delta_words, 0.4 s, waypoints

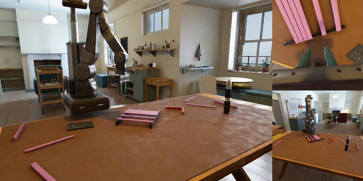R -94 240 1195, 1 100 1, -48 1 -88, 34. Base. Camera 415, 0 19 98, 100 1 0

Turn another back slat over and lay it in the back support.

R left 106 down 12 near 116 cw 19 B500500500
